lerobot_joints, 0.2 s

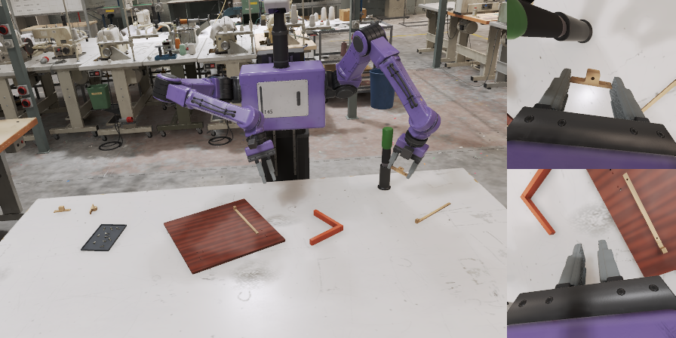R joints 113 40 65 117 69 64 56, 489 -63 896, 31 25 -92, 13 -97 -22, 23. L joints 140 8 -25 97 38 -76 -49, 433 390 879, -27 -22 -94, 52 79 -33, 61. Torso joints 680. Base. Camera 1801 -17 1562, -90 -7 -43, -4 100 -7
{"right_j1.pos": 113.1, "right_j2.pos": 40.0, "right_j3.pos": 64.5, "right_j4.pos": 117.2, "right_j5.pos": 68.9, "right_j6.pos": 63.6, "right_j7.pos": 56.2, "right_grip.pos": 24, "left_j1.pos": 139.5, "left_j2.pos": 7.8, "left_j3.pos": -24.8, "left_j4.pos": 96.8, "left_j5.pos": 38.2, "left_j6.pos": -75.9, "left_j7.pos": -48.7, "left_grip.pos": 64, "t1.pos": 680.0, "forward.pos": 0.0, "left.pos": 0.0, "turn_left.pos": 0.0}

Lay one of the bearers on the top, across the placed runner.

{"right_j1.pos": 111.8, "right_j2.pos": 35.1, "right_j3.pos": 67.9, "right_j4.pos": 118.6, "right_j5.pos": 57.5, "right_j6.pos": 61.2, "right_j7.pos": 78.9, "right_grip.pos": 26, "left_j1.pos": 135.9, "left_j2.pos": 7.0, "left_j3.pos": -20.3, "left_j4.pos": 88.3, "left_j5.pos": 46.7, "left_j6.pos": -87.5, "left_j7.pos": -28.0, "left_grip.pos": 54, "t1.pos": 680.0, "forward.pos": 0.0, "left.pos": 0.0, "turn_left.pos": 0.0}
